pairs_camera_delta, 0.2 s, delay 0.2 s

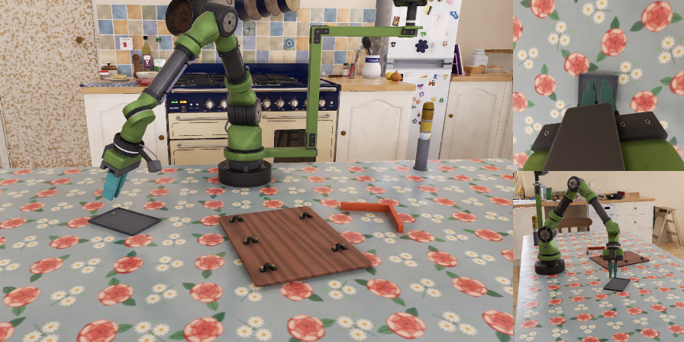R -357 52 1026, -42 83 37, 27 -27 92, 12. Camera 433, 1 -95 -31

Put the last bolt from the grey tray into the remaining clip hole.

position x=-7 y=+23 z=+18 rotation rx=+1.0 ry=+4.6 rz=+0.4
